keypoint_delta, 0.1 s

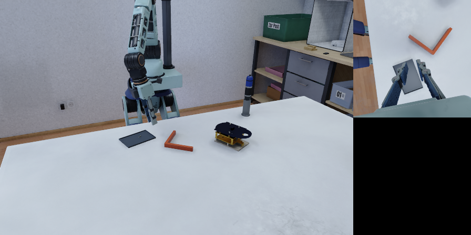R -121 560 1165, 20 98 4, 52 -8 -85, 30. Base. Camera 663, 0 43 90, 100 1 0

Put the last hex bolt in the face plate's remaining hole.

R481523512464501495468507497 B500500500
